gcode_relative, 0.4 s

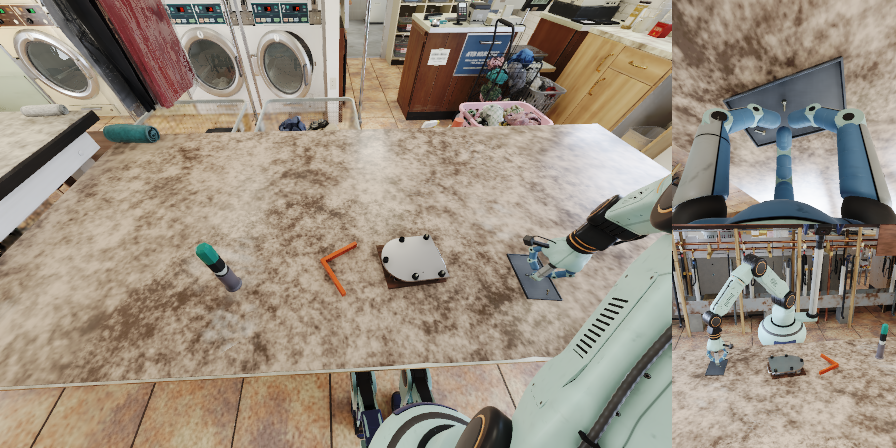R 328 -397 31, -1 0 -100, 56 -83 -1, 11, tips 0 -13 132, 12 7 133, -12 7 133. Base. Camera 57 207 639, 62 -3 -78, -4 -100 0

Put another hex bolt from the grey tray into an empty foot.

G91 G1 X3.0 Y4.8 Z-7.4 A0.0 B0.0 C0.0 S10.4
